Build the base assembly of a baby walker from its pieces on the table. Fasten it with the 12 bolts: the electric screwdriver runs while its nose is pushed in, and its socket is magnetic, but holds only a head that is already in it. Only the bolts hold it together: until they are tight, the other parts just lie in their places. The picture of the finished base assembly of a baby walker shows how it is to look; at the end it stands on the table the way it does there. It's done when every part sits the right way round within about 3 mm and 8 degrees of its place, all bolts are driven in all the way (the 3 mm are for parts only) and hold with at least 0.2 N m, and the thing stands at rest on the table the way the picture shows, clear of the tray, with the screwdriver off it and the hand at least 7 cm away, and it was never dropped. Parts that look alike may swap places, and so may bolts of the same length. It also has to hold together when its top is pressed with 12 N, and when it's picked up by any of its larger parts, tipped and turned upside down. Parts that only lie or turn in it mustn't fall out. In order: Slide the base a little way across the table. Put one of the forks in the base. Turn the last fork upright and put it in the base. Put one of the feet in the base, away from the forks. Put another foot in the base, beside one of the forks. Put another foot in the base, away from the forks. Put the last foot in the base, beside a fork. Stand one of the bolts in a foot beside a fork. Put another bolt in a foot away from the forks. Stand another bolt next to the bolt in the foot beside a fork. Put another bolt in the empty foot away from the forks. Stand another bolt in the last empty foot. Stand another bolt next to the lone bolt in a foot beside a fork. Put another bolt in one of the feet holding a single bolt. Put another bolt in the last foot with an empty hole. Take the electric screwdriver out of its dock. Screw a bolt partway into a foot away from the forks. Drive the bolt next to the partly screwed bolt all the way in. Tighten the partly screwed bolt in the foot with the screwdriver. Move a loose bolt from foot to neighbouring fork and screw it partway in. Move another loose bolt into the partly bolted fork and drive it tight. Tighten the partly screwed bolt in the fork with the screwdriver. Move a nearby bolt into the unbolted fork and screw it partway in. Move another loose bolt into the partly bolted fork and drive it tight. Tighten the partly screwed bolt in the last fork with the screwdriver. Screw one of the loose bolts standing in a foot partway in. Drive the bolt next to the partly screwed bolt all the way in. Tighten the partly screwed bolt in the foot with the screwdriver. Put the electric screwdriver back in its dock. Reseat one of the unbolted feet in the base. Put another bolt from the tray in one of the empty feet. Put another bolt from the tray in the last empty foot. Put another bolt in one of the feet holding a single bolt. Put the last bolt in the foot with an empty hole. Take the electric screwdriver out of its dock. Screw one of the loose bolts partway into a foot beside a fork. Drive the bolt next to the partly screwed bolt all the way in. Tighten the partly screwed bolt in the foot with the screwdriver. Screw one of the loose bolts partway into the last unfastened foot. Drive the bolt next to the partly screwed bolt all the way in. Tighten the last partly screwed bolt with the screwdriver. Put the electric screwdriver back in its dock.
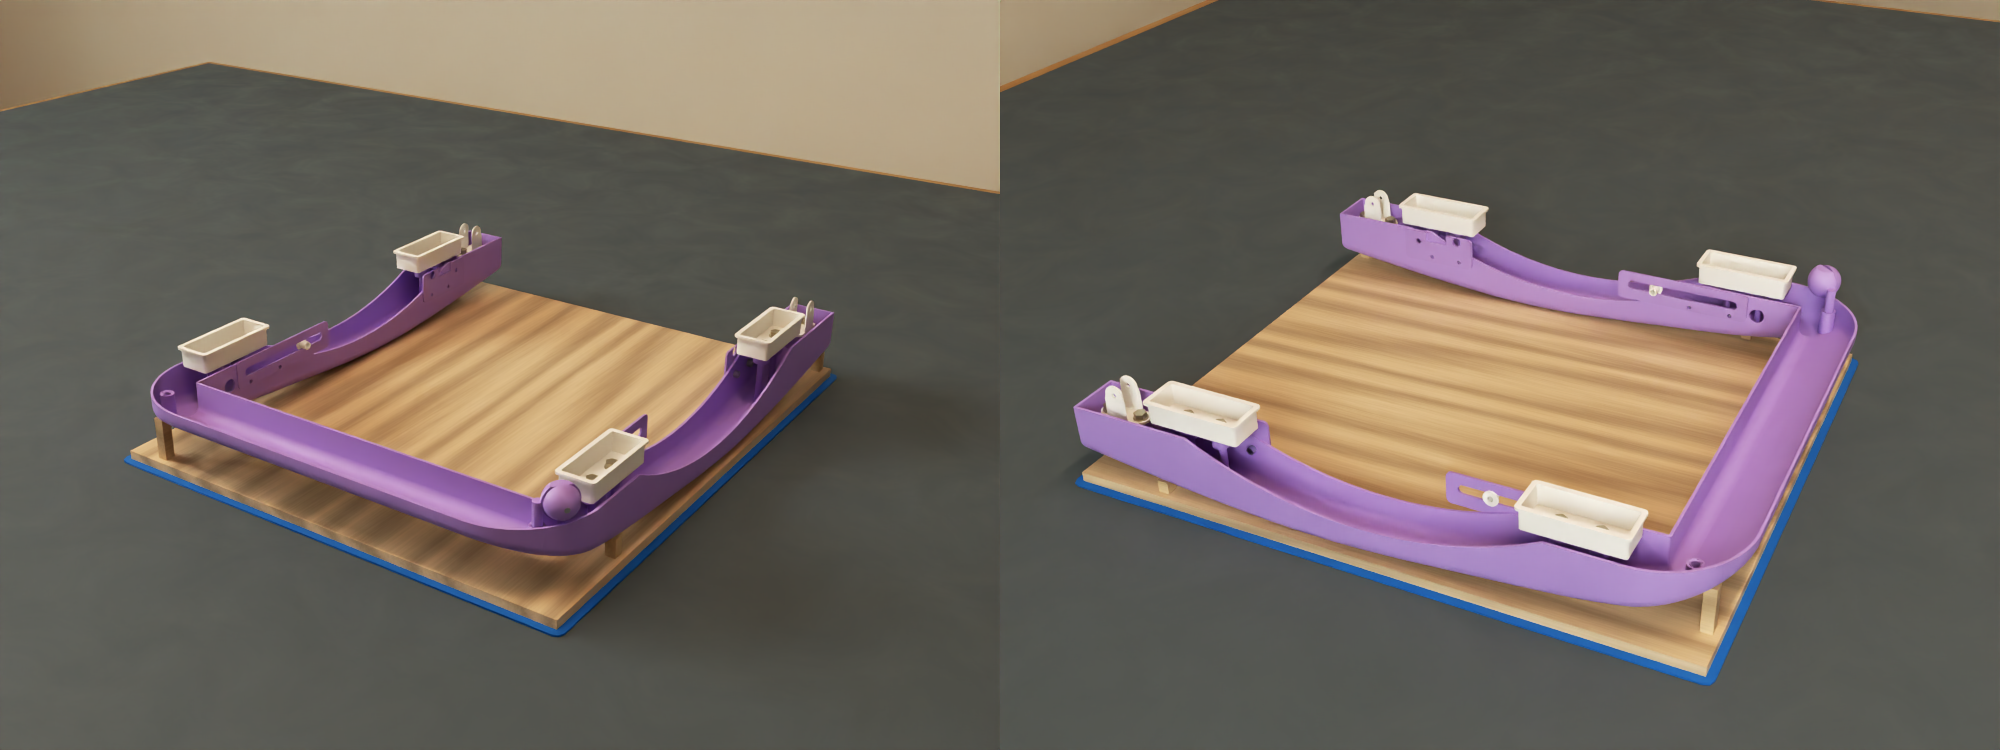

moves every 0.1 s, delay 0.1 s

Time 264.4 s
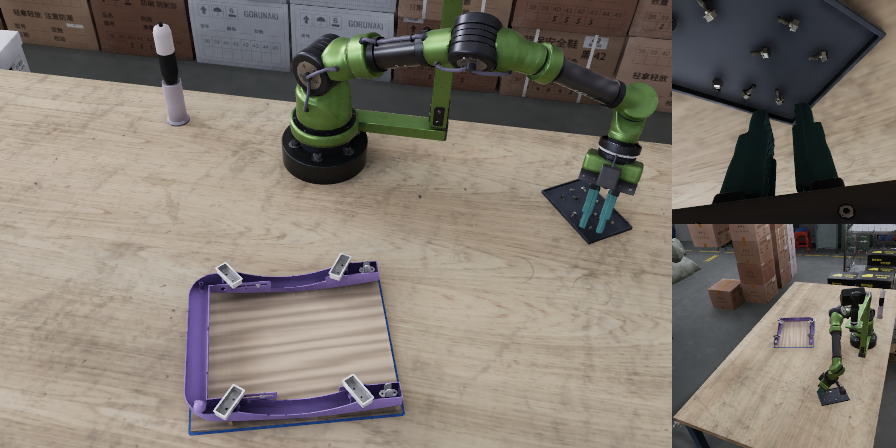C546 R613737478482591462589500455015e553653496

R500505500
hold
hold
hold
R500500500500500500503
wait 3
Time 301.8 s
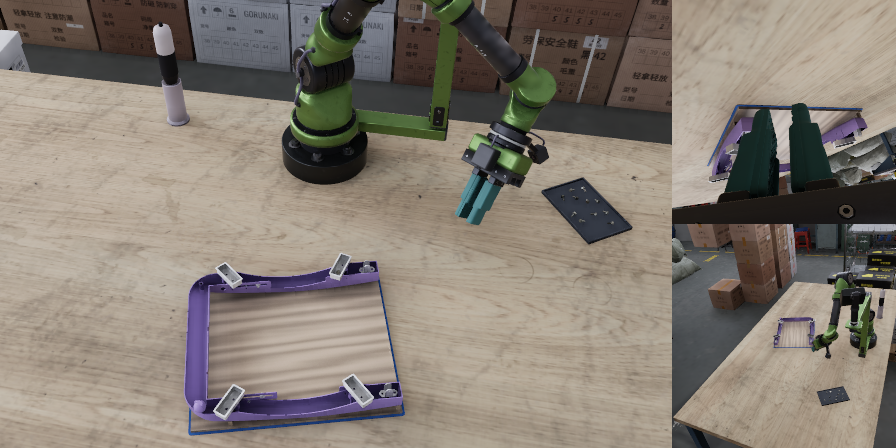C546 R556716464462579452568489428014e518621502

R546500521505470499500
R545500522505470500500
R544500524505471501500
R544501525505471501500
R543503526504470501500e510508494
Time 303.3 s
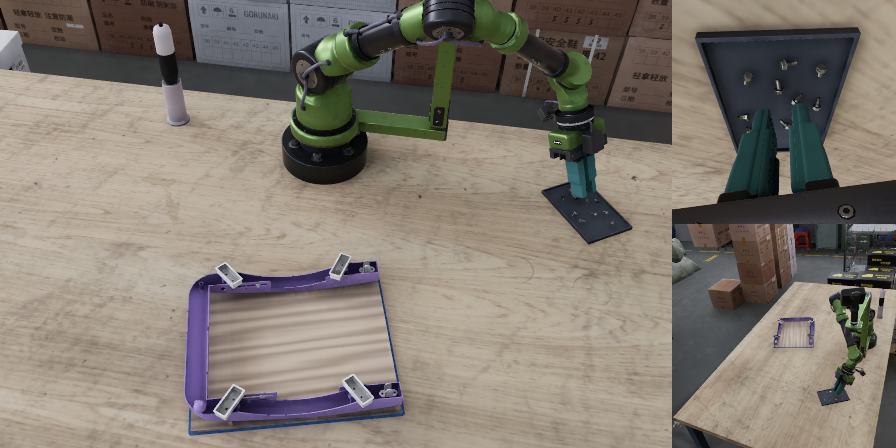C546 R615735499524590464583500556014e541640494

hold
R500500499
hold
hold
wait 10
R500502500499501500500
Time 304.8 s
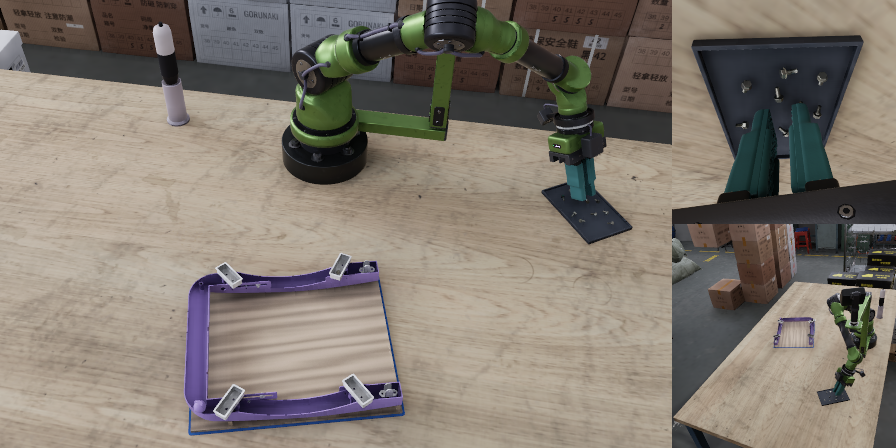C546 R615736499524590464583500556014e542642492

R499504500498503500500
R499506500498504500500
R499506500
R500504500
R500502500500500500497
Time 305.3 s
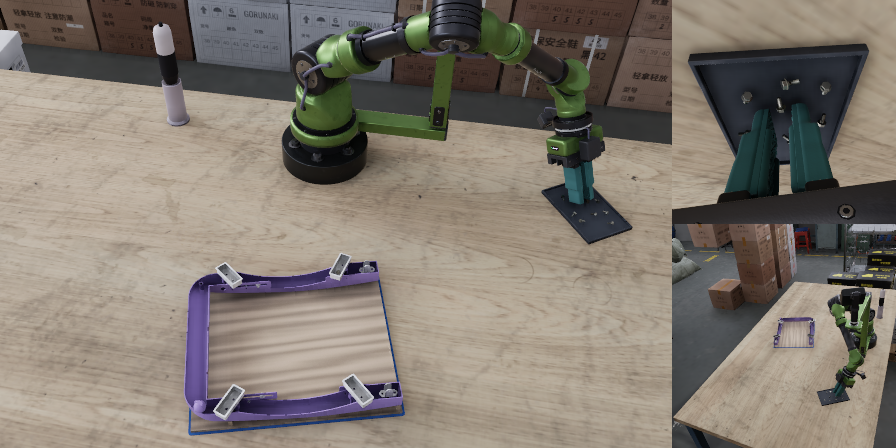C546 R614739498523589461585501552014e544643493

R500500500
hold
hold
hold
R500500500500500500497
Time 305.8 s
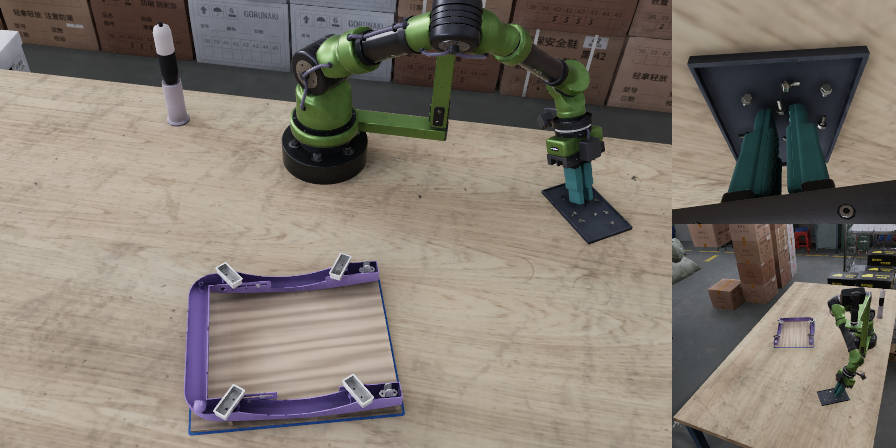C546 R614739499523589461585501552011e544643493

hold
R500500500500500500497
hold
hold
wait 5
Re504481529
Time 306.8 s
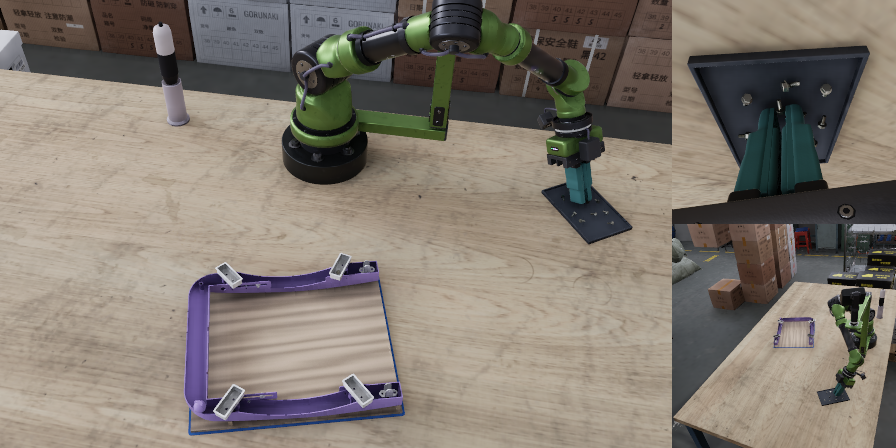C546 R614739499523589461585501552006e544643493

hold
hold
hold
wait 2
R500498500
R501495499e498500497
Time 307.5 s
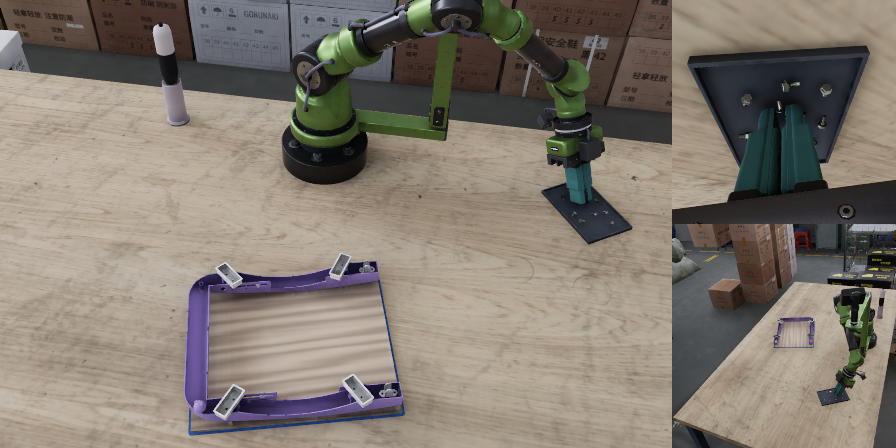C546 R614739499523589461585501552006e545638500

R502492495500501500500e496502492
R504490490501502501500e495504487
R508491482502503501500e496510482
R512496473502504501500e498517477
R514499467502505501500
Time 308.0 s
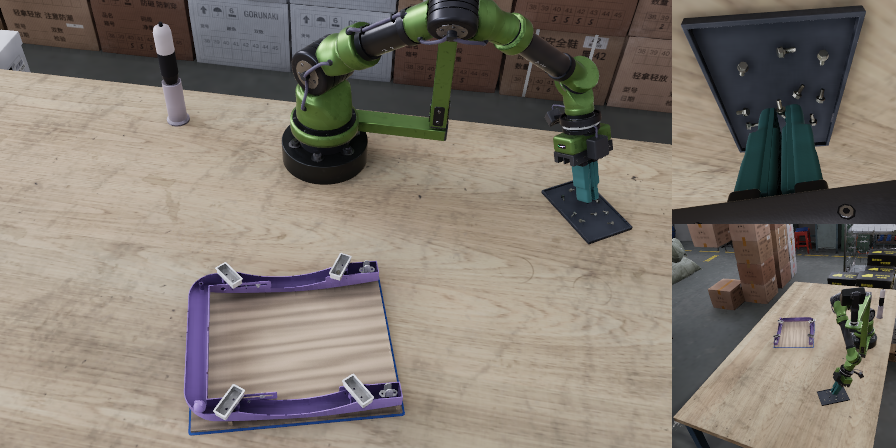C546 R616735494521590462587501550006e543640495

R514500464503505501500e502518484
R513502468503505500500
R510505474502504500500
R507505484501502500500
R504505492
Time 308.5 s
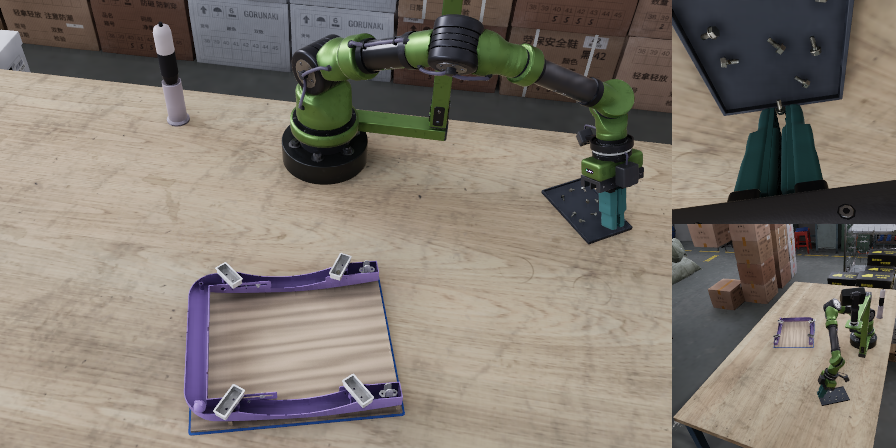C546 R623735477516592465591500542006e544650487

hold
R501501500500500500500
hold
hold
hold
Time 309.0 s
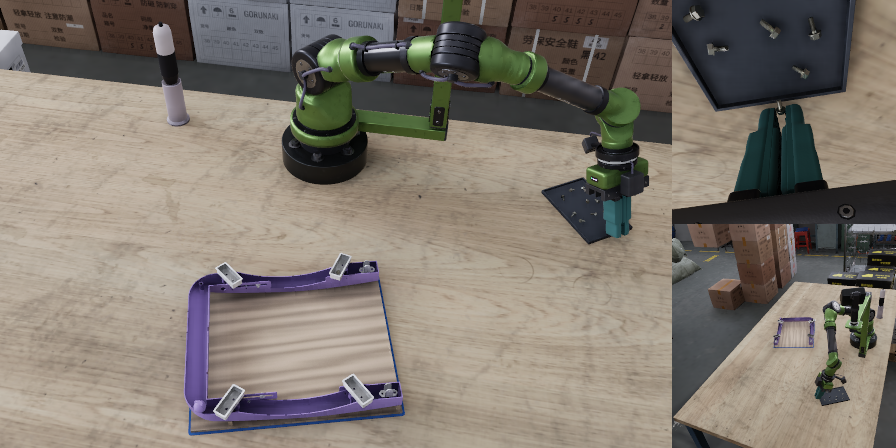C546 R624737475516592465591500541006e545651487

R500500500
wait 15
R500500500498500499500
R500501500496501498500
R500501501494501497500
R500501500494500497500
R499501500496500498500
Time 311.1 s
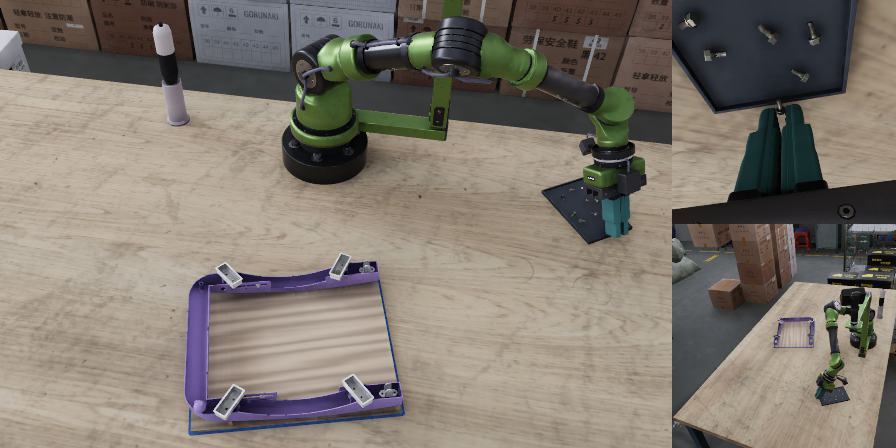C546 R624737475519589459591500541006e545650488

R500501500
R500501500499500500500
hold
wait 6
R499500499500501500500
hold
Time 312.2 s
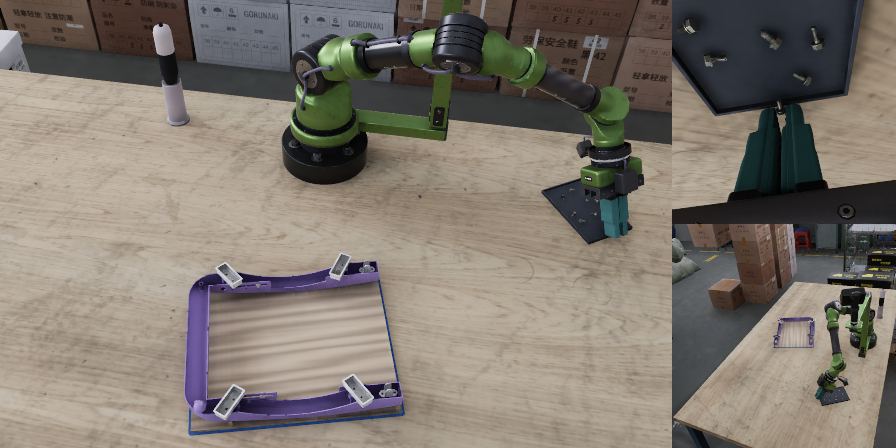C546 R624738475520588456591500541006e546650489

hold
hold
hold
Re505488518
R500500500500500500505
hold
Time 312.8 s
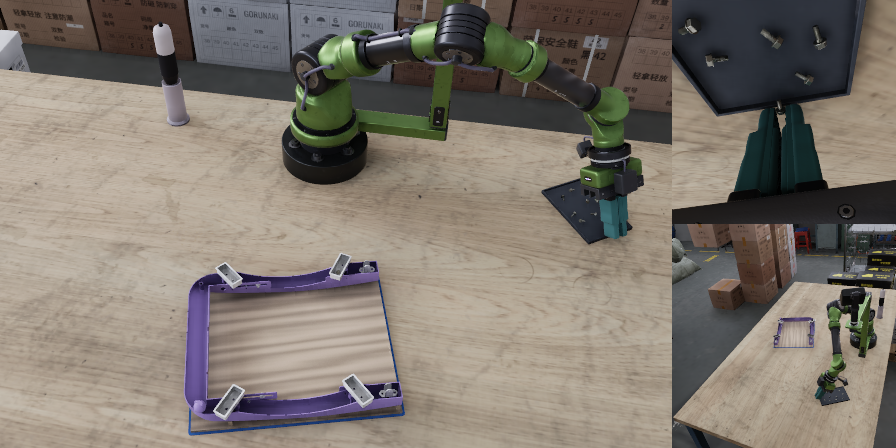C546 R624737475519588456592500540006e547647492

hold
hold
hold
R500500500502500501500
R500501500504500502500
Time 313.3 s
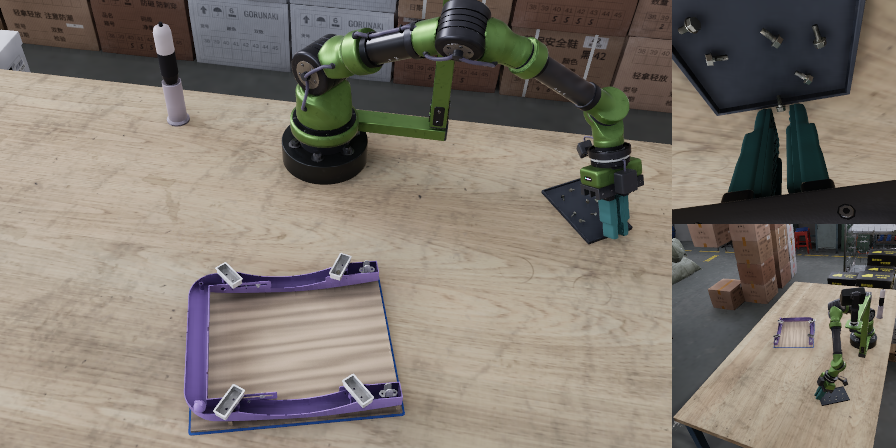C546 R624738475519588456592500540011e547646494

R500501499507500503500
R500501500511500505500
R500502500514500506500
R501502500515500506500
R500502500515500506500
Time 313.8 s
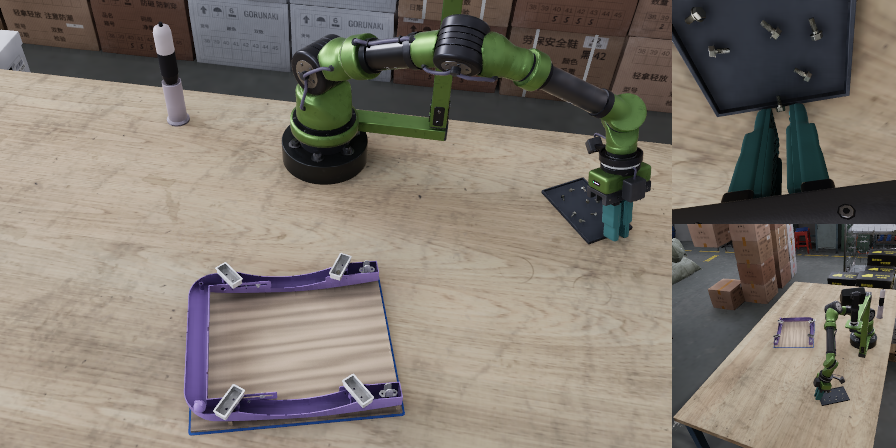C546 R624738475512596474592500540011e547650489

R500501500514500506500
R500502500514500506500
R501502501514500506500
R500501501511500505500
R500500500506500503500
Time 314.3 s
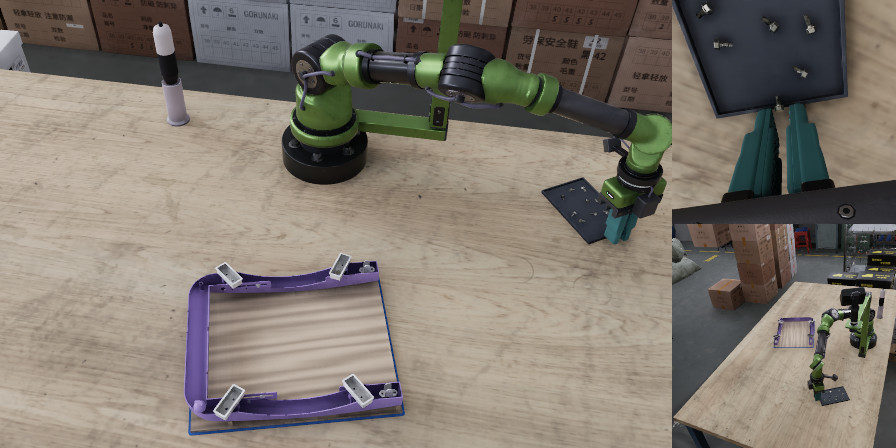C546 R624739475501600500592499539011e549660486

R500500500503500501500
R500501500
hold
hold
Re506489514
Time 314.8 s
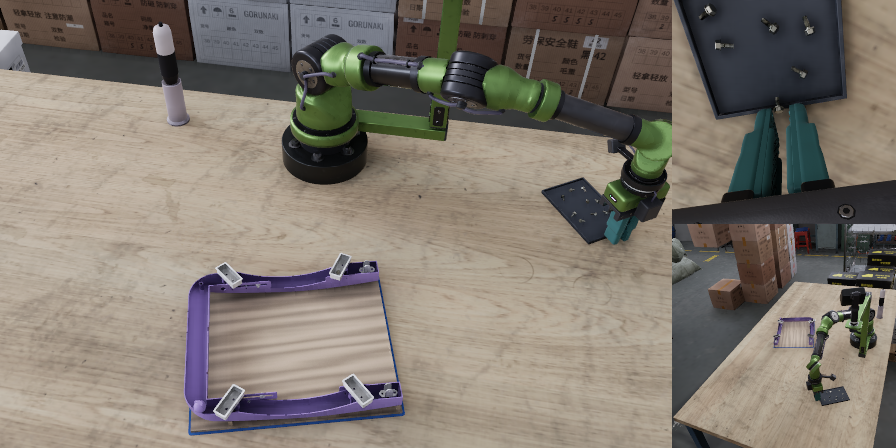C546 R624739475499600504592499540011e550663486

hold
hold
hold
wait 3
R500500500499498500500
R500499499498495500500
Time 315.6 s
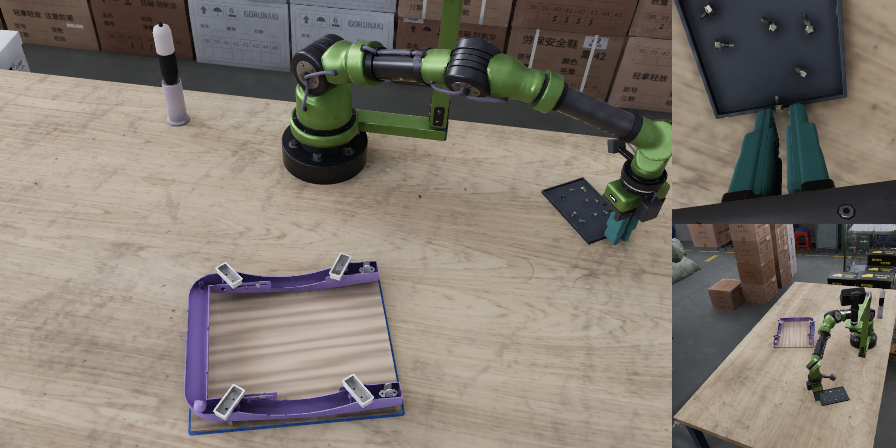C546 R624739475499600504592499540011e552660489

R500499499498495500500
hold
R500500500499499500500
hold
hold
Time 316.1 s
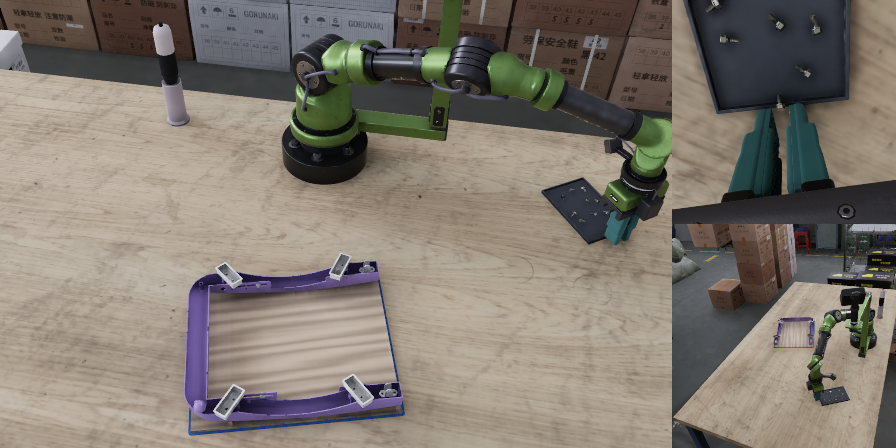C546 R624739475499600501589500545011e552659490

R500500500500500500497
R500500500500500500507
hold
hold
R500500500500500500507
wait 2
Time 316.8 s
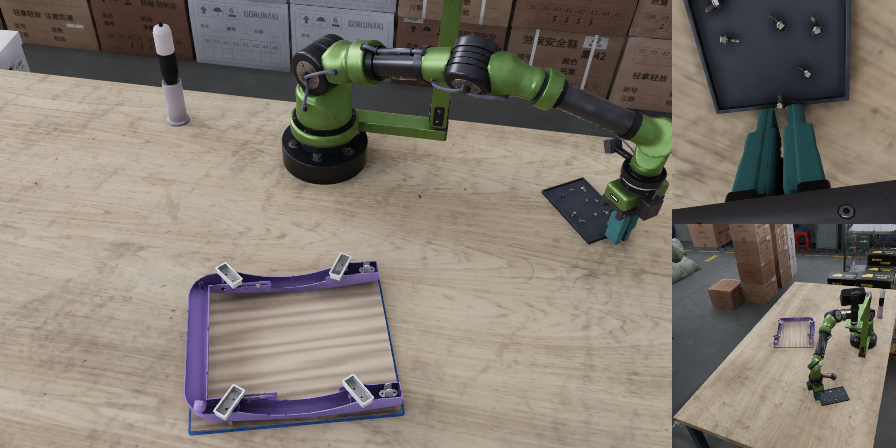C546 R624739475499600501589500545008e552659490

hold
R500500500500500500507
hold
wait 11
R500499500
R500498500
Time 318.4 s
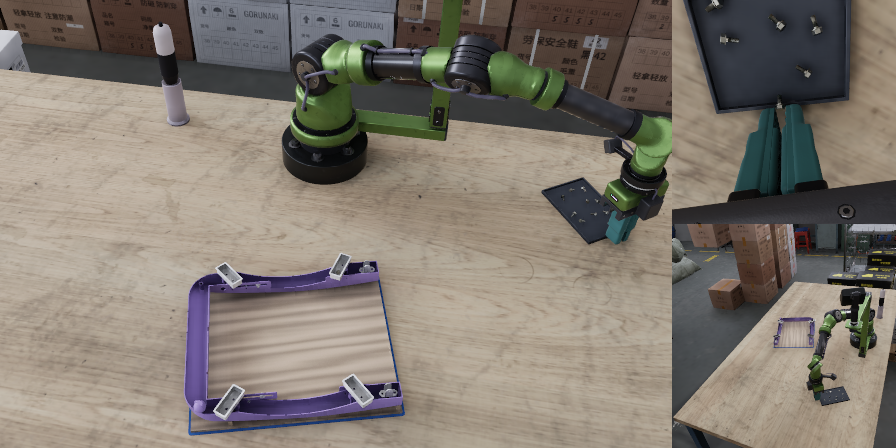C546 R624739475499600501589500545006e552659490

R499494499
R497487497500501500500
R492479494499502500500
R485472489498503500500
R478468484496505500500
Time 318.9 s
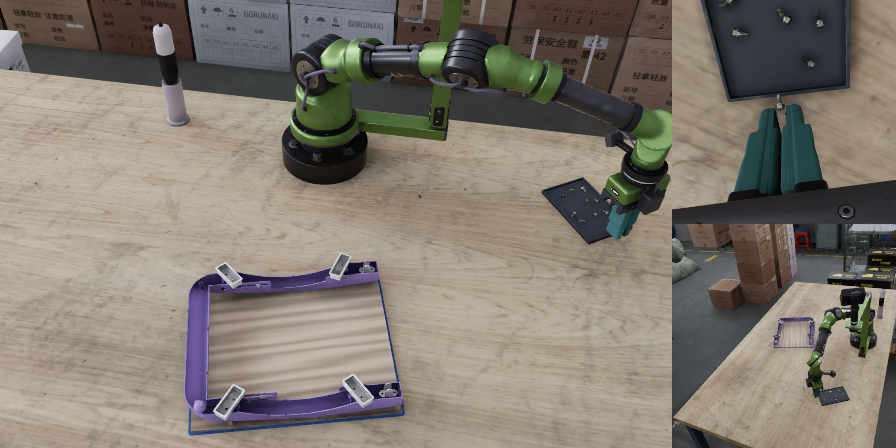C546 R623733473499600500590500544006e550655490

R471467478495507500500
R466468475495508500500
R463473475494508501500
R461479476494508501500e471475500
R460487476494508501500
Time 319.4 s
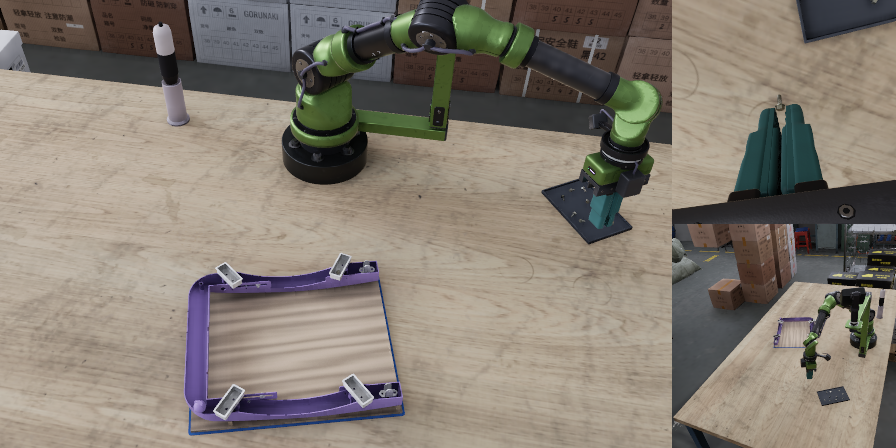C546 R607717462499600491595504532006e535638489

R460493477494508501500
R460498479494508502500
R459500480494508502500
R458500481494508501500
R458499482494509501500
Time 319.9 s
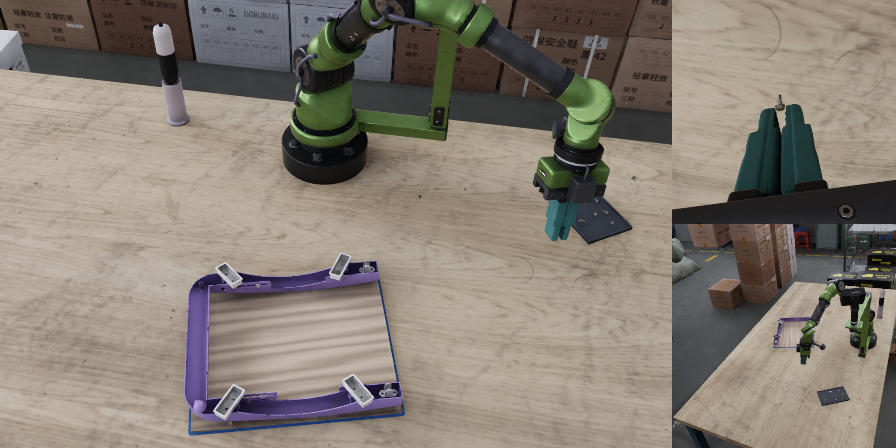C546 R585713450495598480598508517006e521628491

R458499483494509502500
R458500484494509502500
R457500486494509502500
R456500487495509503500
R457500489495508503500
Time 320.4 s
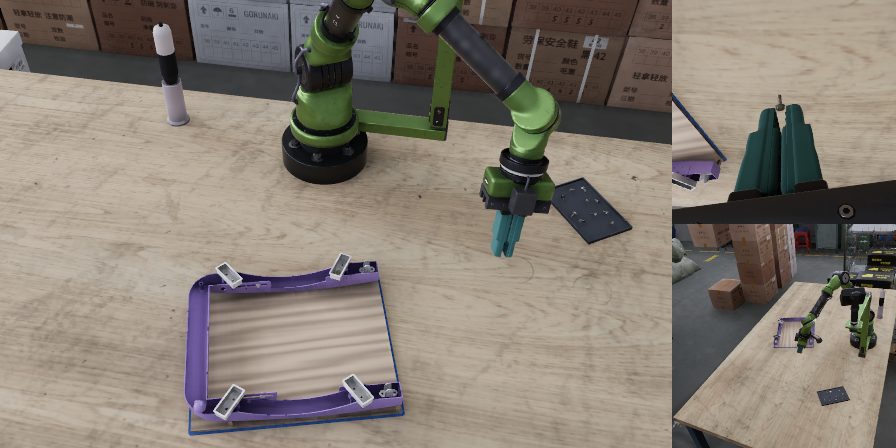C546 R561713441489595470599512499006e512621497

R457500490494508503500e486492509
R456500491494509503500
R456499493495509503500
R455499494495509503500
R455499494494509503500
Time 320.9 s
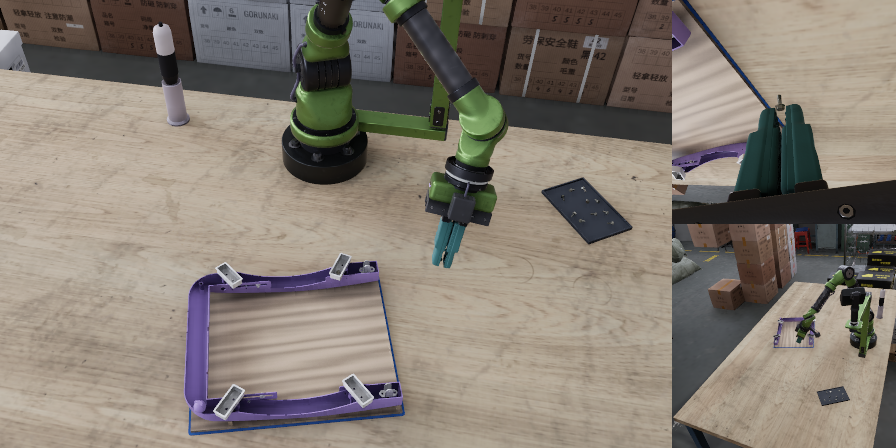C546 R537713436478591464597516482006e505617503

R455500496495509503500
R455500497495509503500
R455500498495509504500
R455500499495509504500
R455500500495509504500
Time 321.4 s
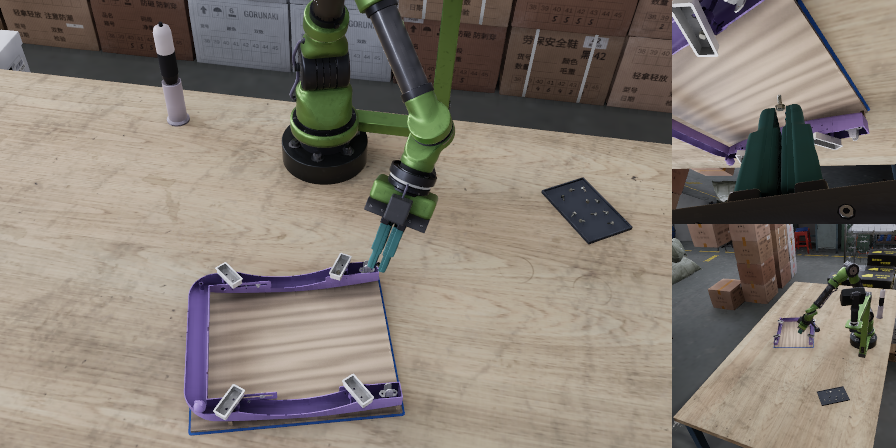C546 R513713434467585460591519464006e500614508

R455500502495509504500
R455500504495509504500
R455500505495509504500
R455501506496510504500
R456501506496510504500
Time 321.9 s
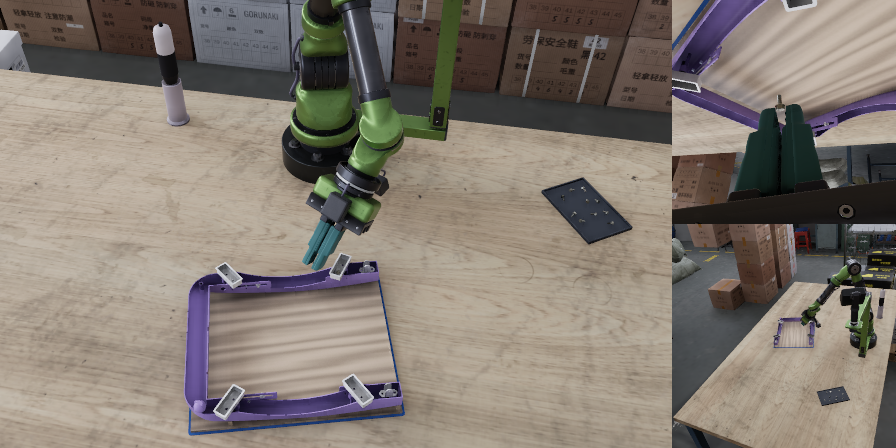C546 R488713436454579459582521447006e497613512

R456500508496510505500
R456501509496509505500
R458505511496509504500
R462510511496508504500
R470515509497507504500
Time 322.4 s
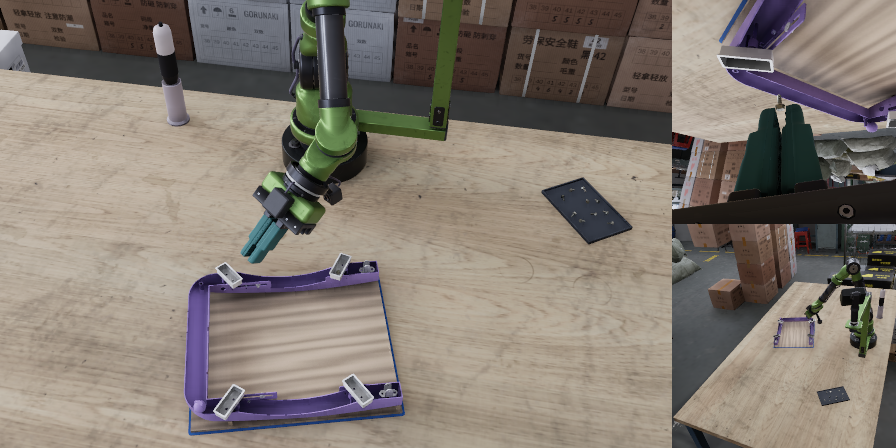C546 R464714440441572463570522432006e495613511

R478518507498505503500
R487517504
R495513502500501500500
R499508501
hold
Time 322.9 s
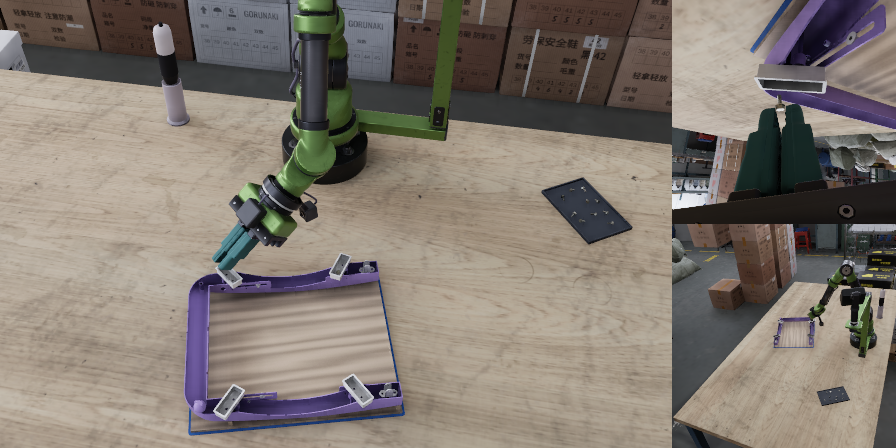C546 R454722444435568465563523426006e493616503

R500501500
hold
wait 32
R500502500
R500504500499500500500
R500505500498499500500
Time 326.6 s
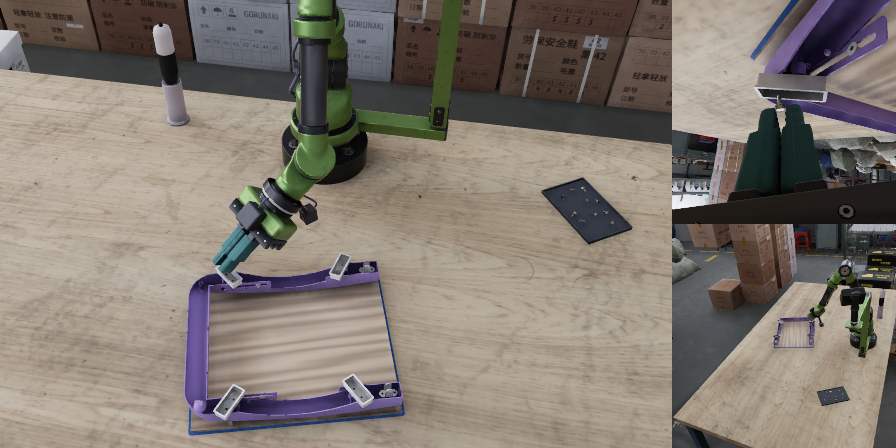C546 R454723444435568465563522426006e493616502

R500506500
R500505500
hold
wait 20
R500501500
hold
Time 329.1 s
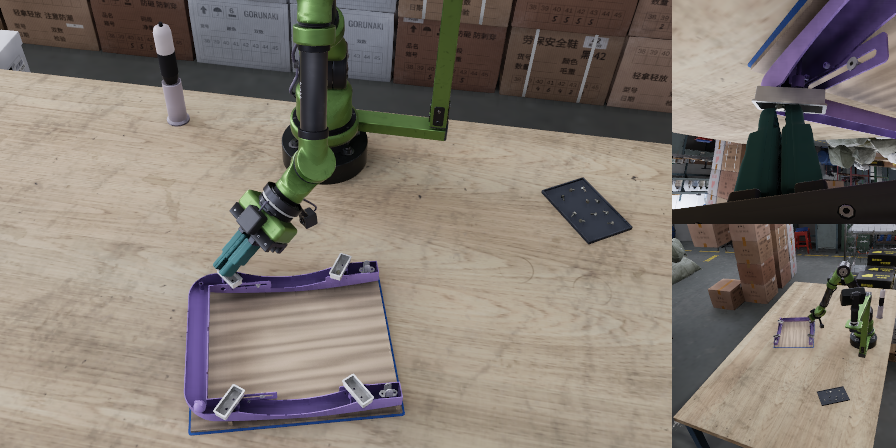C546 R454726444436567464564521426006e493617499

R500501500
R500501500
hold
hold
hold
hold
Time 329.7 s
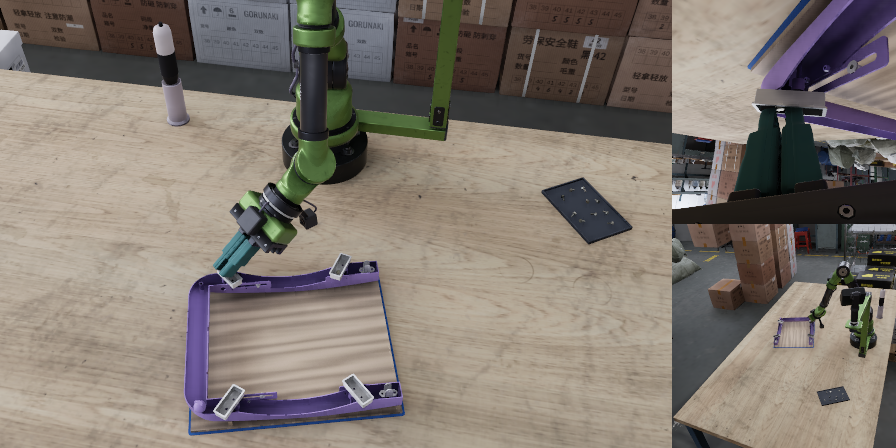C546 R454726444436567464564521426006e493618499

Re496500499
hold
hold
R500500500
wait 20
R500499500
R500498500
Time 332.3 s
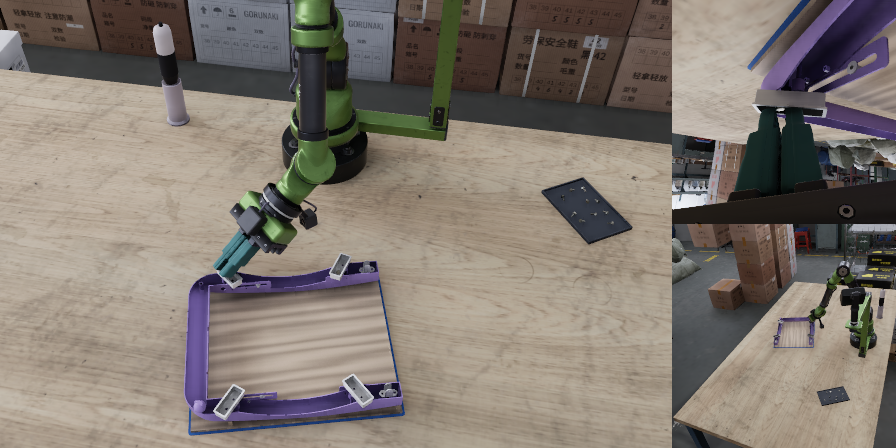C546 R454726444436567464564521426006e492618499

hold
hold
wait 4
R499500500499501500500
R499500500499502499500
hold
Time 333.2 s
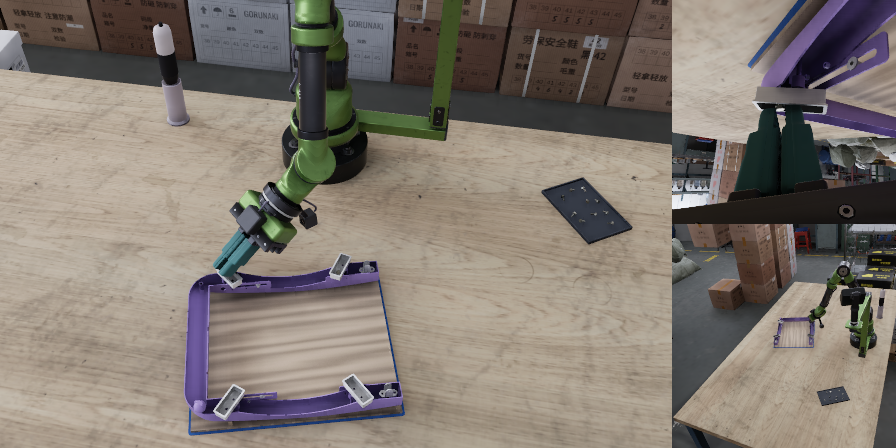C546 R453726444435567464563521425006e492617499

R500500500500500499500
hold
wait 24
R500501500
hold
R500501500
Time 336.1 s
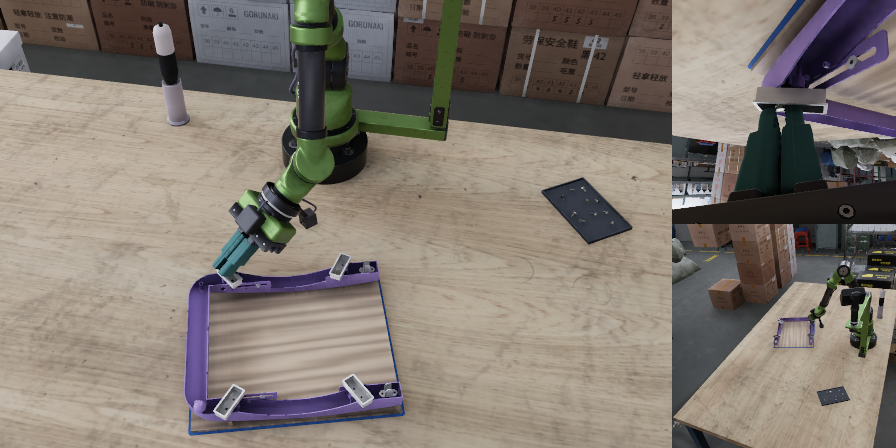C546 R453726444436568464563520425006e492617499

hold
hold
hold
hold
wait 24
R500498500
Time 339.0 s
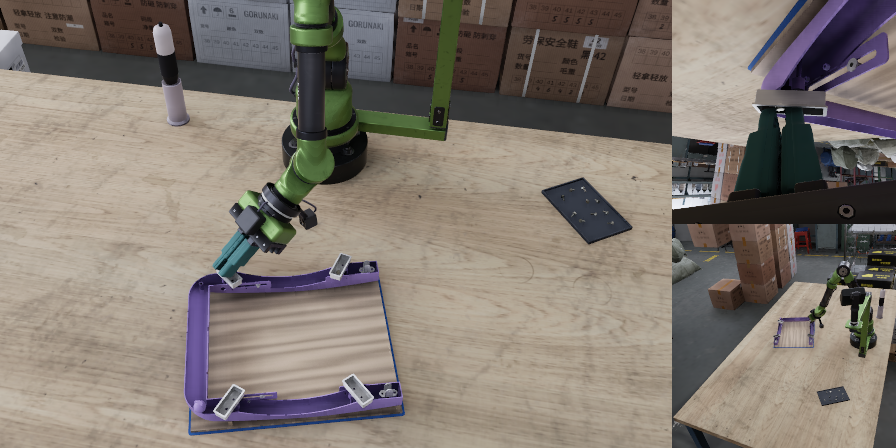C546 R453726444436568464563520425006e491618499

R500496500
R500495500
R500495500
R500495500
R500496500
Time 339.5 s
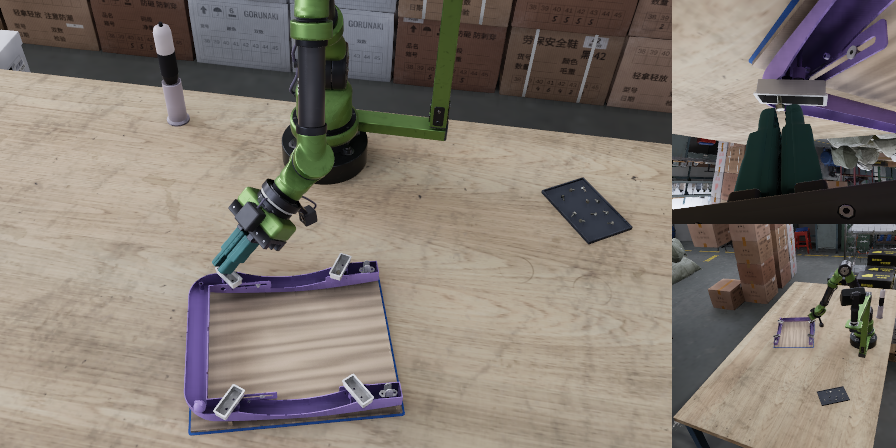C546 R453724444436568464563520425006e492617501

hold
hold
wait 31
R500502500499500501500
R501504500499500502500
R501505500500499502500
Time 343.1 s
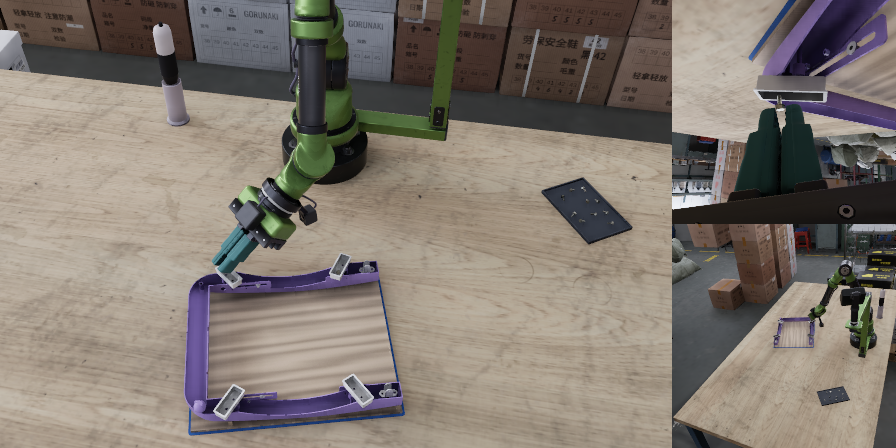C546 R453724444435567463563520425006e492616502

R500505500
R500503500500500501500
hold
hold
hold
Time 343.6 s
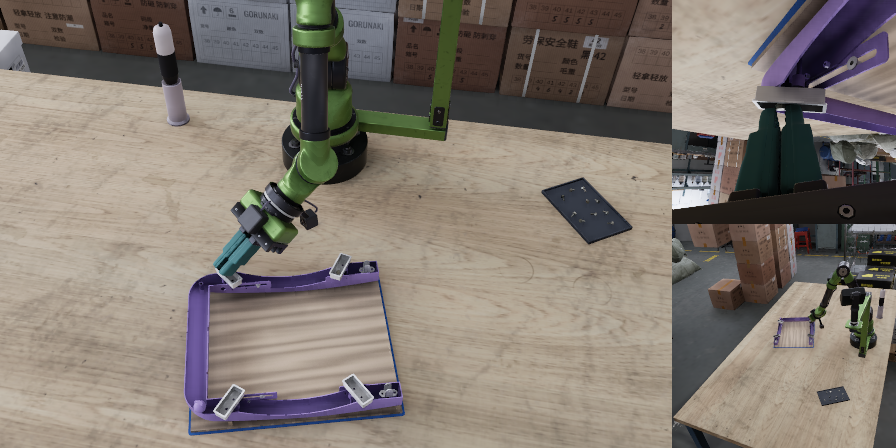C546 R454725444434566463563521425005e492618499

Re496500501
hold
hold
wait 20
R500501500
R500502500
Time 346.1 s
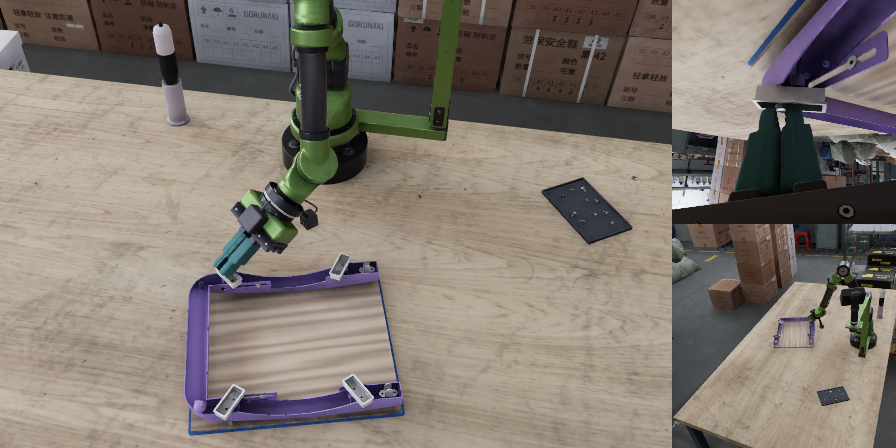C546 R454725444434566463563521425005e491618499

R500503500
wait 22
R500500500500500500514
R500500500500500500504
hold
hold
hold
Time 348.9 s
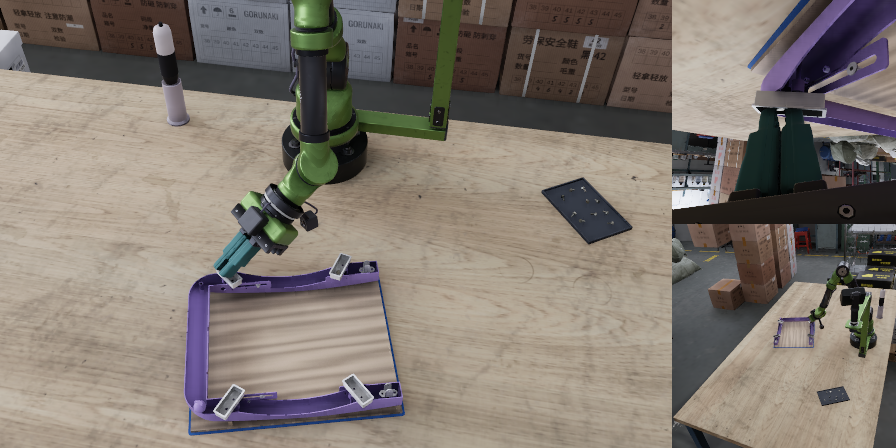C546 R454726444434566463563521425005e491618498

hold
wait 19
R500498500
R500495500
R500494500
R500494500
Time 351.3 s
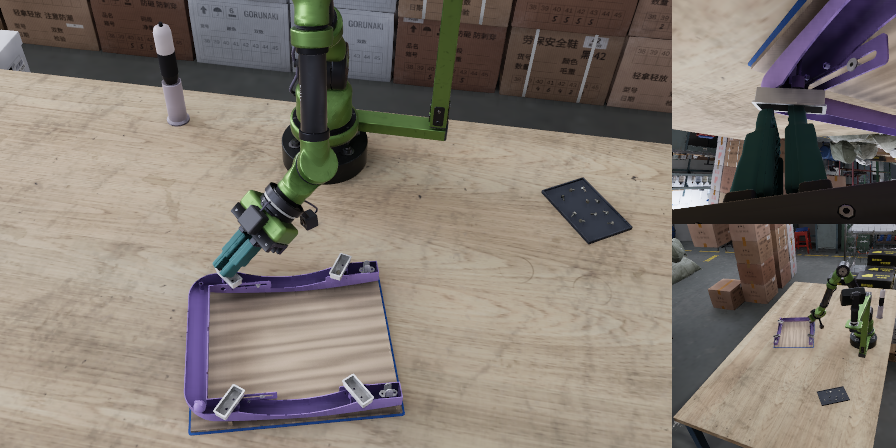C546 R454725444434566463563521425009e491618499

R501493500501500499500
R502491500502500499500
R502489499502500499500
R504488499502499499500
R511486497502497499500
